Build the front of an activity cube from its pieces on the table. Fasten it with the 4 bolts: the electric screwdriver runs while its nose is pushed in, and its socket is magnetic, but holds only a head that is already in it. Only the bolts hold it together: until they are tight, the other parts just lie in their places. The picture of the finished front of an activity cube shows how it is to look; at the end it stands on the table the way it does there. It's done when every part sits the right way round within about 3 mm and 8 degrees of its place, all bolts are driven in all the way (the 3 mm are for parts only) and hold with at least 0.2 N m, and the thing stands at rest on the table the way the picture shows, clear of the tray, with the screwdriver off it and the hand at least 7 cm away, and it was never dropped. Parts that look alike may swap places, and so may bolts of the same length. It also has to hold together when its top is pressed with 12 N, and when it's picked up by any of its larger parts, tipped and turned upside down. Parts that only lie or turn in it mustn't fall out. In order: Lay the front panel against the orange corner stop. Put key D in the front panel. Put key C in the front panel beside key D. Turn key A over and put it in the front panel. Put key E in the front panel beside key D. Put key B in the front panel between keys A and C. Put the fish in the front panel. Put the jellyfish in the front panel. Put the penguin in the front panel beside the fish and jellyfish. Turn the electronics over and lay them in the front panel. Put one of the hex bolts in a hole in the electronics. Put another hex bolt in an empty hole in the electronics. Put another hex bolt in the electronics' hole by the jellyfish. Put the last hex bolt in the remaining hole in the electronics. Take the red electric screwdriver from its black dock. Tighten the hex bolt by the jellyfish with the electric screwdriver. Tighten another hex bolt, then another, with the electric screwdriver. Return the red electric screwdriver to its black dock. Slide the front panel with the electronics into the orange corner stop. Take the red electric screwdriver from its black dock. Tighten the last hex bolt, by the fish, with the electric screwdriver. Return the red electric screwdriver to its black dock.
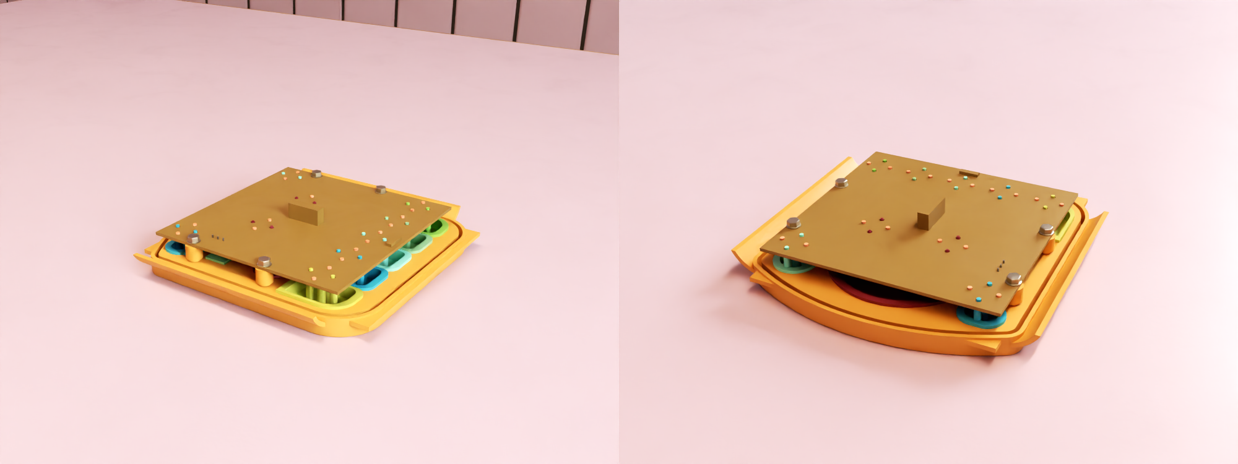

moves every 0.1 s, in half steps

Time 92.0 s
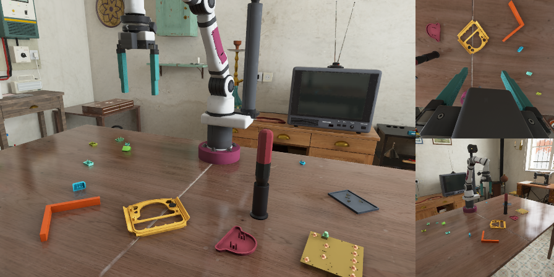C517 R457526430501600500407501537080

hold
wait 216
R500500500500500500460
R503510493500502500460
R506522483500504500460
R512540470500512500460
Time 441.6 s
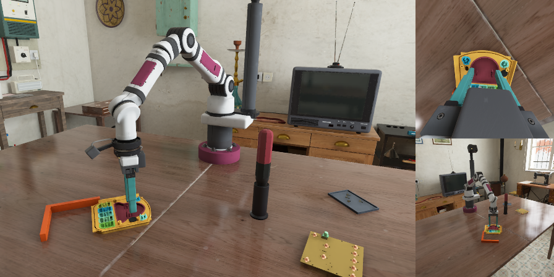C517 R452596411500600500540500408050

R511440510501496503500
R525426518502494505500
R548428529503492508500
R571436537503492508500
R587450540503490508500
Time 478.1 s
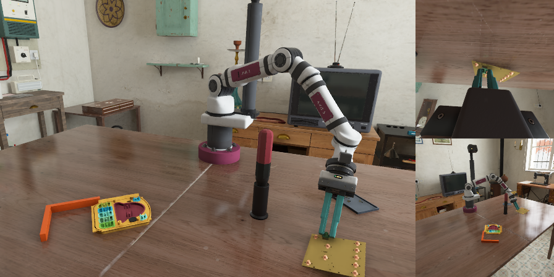C517 R570597384465571439587501451011

R500492500
R500486500
R500480500
R502478501
R502482501
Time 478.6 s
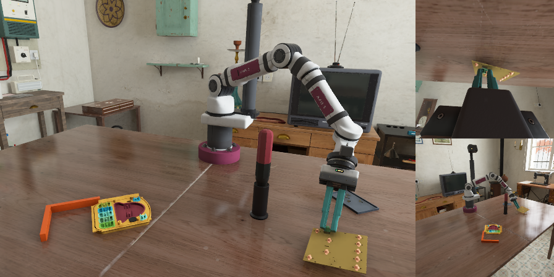C517 R570593384466571439587500451011

R500490500
R500494500
hold
hold
hold
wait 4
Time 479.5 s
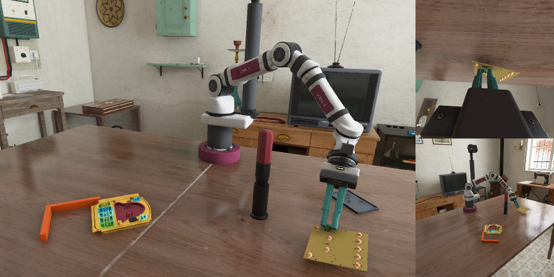C517 R570592384465571439587501451011

hold
hold
hold
hold
hold
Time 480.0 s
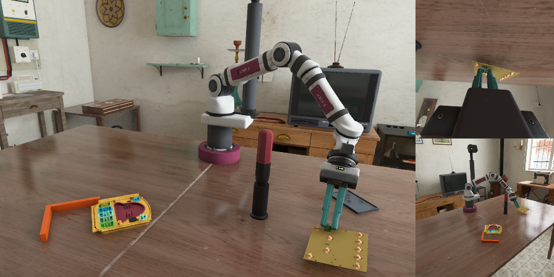C517 R570592384465571439587501451011

hold
hold
hold
hold
hold
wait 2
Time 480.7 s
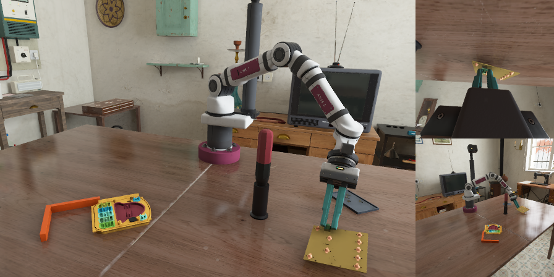C517 R570592384465571439587501451011

hold
hold
hold
hold
hold
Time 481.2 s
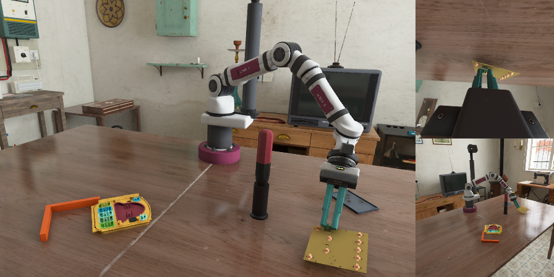C517 R570592384465571439587501451011

hold
hold
hold
hold
hold
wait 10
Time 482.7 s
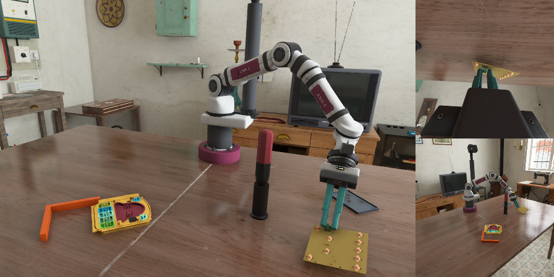C517 R570592384465571439587501451011

hold
hold
hold
hold
hold
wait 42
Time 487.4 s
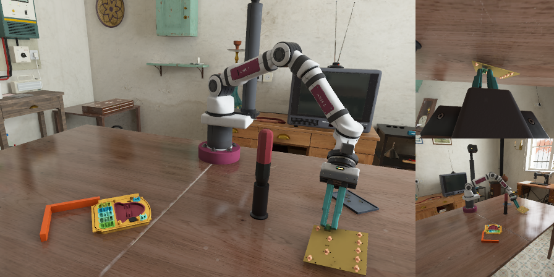C517 R570592384465571439587501451011

hold
hold
hold
hold
hold
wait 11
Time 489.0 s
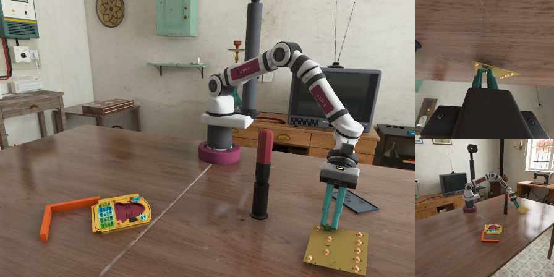C517 R570592384465571439587501451011

hold
hold
hold
hold
hold
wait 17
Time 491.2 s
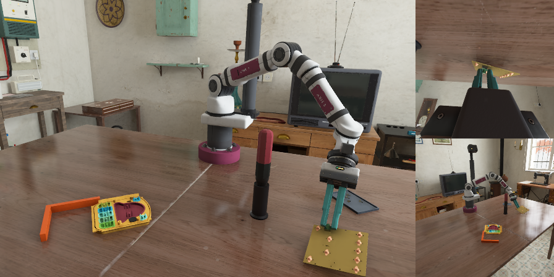C517 R570592384465571439587501451011

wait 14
R500496500
R501482498
R500462500498504499500
R490438502491520491500
R479420503483536485500
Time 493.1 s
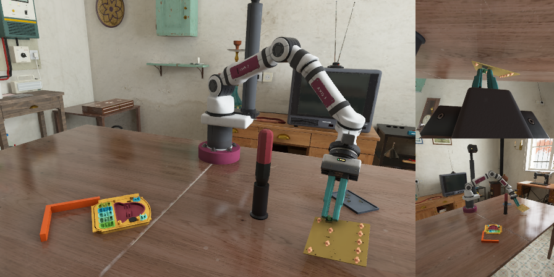C517 R570586384465571439586499449011

R463406505479546484500
R453400507477550483500
R446400512474552479500
R444402516469554477500
R440408521465558475500
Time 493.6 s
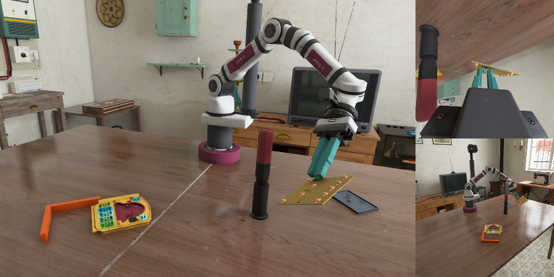C517 R559562386452565441557472422011

R435418527465560475500
R433428531464560472500
R435436531462558472500
R437444530460558473500
R440452530460558473500
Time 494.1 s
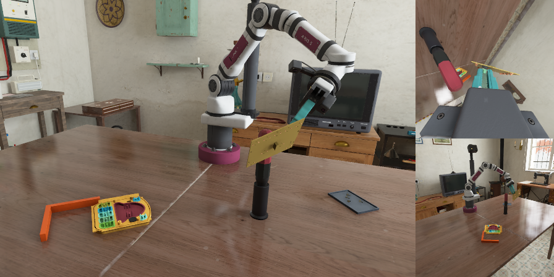C517 R542541394438560449498434425011

R441458528461558471500
R440464530461558471500
R443470533458558472500
R446474535458558472500
R451478535460558473500
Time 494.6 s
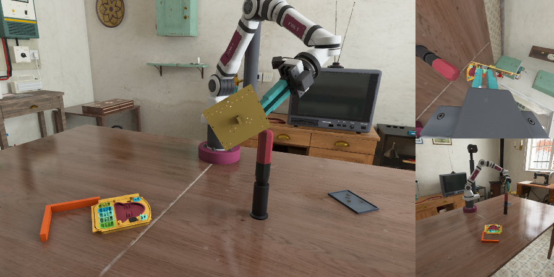C517 R528532402431559459454420462011

R453482531460558473500
R454488532461558475500
R453492535461560475500
R455498536463560476500
R455500536463560476500
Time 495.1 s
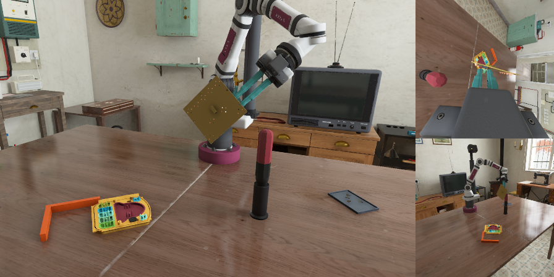C517 R515528412427564475431433528011

R454506538466562478500
R453508540467564480500
R453514540468564483500
R454520538468566483500
R456526539471566487500
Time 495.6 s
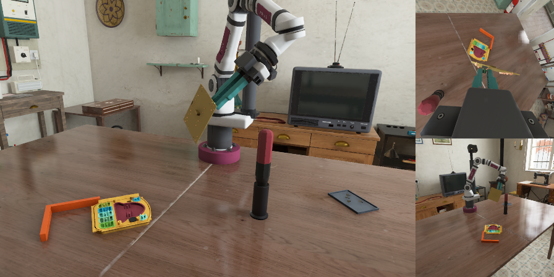C517 R504531422430571493450458576011

R454530543475568488500
R455534545476570491500
R455540545478570494500
R455548545482570496500
R453554544485572500500
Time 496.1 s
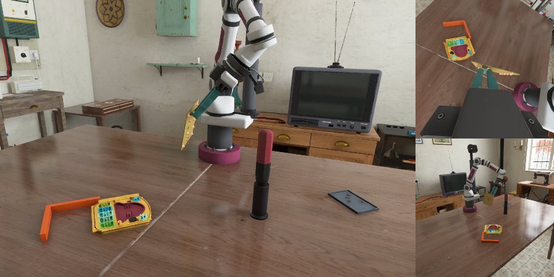C517 R492542435441578521511482598011

R449564547488572503500
R449572544491572505500
R454580543494570508500
R463584538499566513500
R469586530502560514500
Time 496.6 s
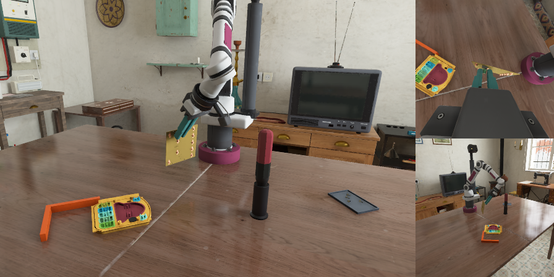C517 R480561447458576549569492572011

R475580521503552512500
R485560513502536510500
R496538505502520505500
R500518500
hold
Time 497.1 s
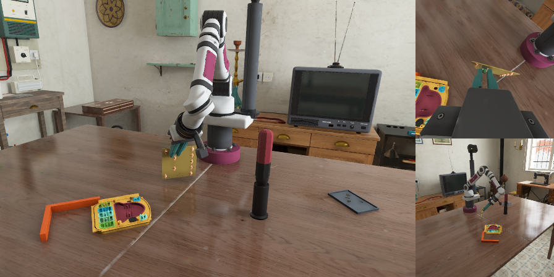C517 R476575450469572562588495548011

hold
hold
hold
hold
hold
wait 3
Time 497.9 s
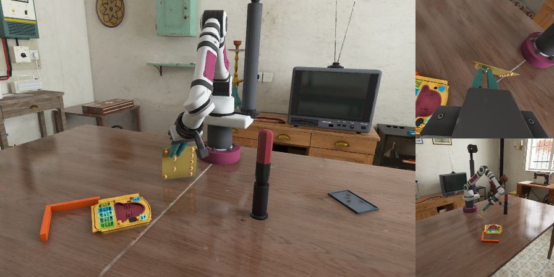C517 R477575450469572562587496549011

hold
hold
hold
hold
hold
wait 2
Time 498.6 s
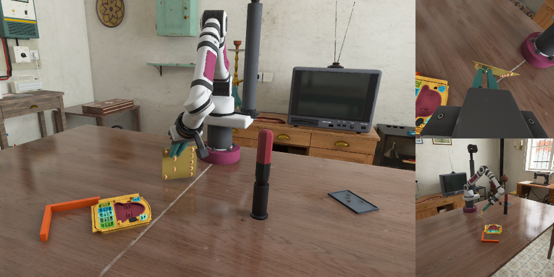C517 R477575450469572562587496549011

hold
hold
hold
hold
hold
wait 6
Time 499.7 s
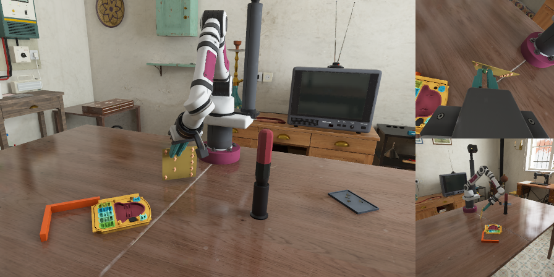C517 R477575450469572562587496549011

hold
hold
hold
hold
hold
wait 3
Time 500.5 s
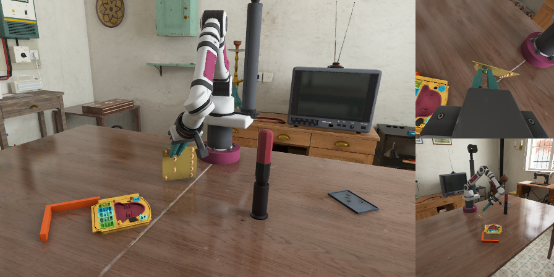C517 R477575450469572562587496549011

hold
hold
hold
hold
hold
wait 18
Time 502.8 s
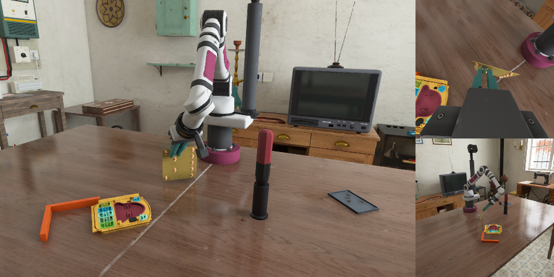C517 R477575450469572562587496549011

hold
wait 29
R497504501503500503500
R497508503505500504500
R496510505506500505500
R497512505507498503500
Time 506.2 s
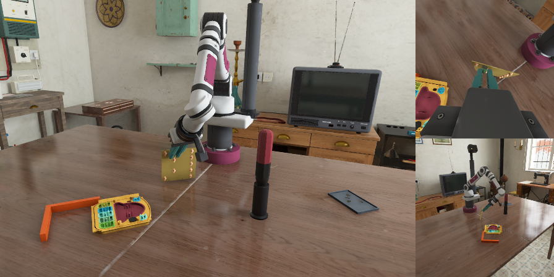C517 R476576450467570564587496548011

R498512504505498503500
R499510502
hold
R500502500500500500515
R500502500500502500507
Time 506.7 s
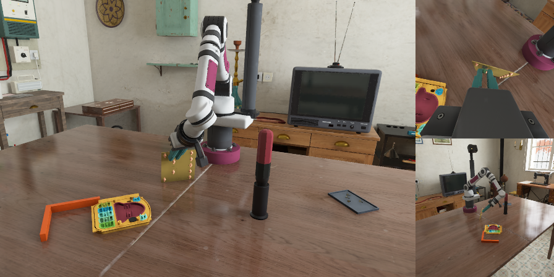C517 R476578451466567566587496549011

hold
hold
hold
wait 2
R505502494
R507506485
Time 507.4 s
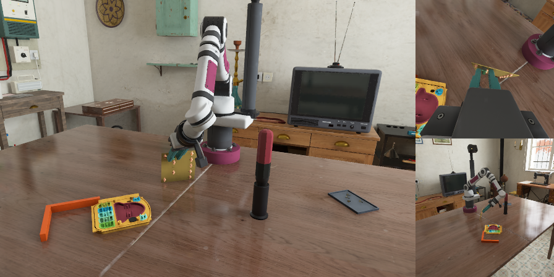C517 R476579450466567566587496549018

R509512476502504501500
R510516469505508504500
R511522467506512505500
R511528467508514506500
R511530467507514508500
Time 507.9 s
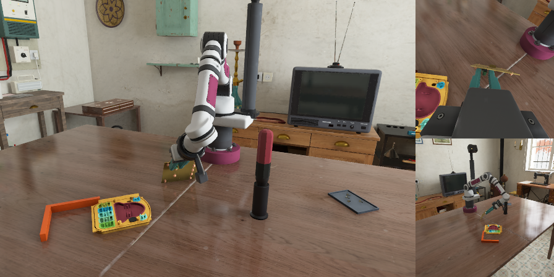C517 R478583443470563572591497541018

R512532470507514508500
R511534472506512507500
R510538474505510504500
R509540476
R507542479500502500500
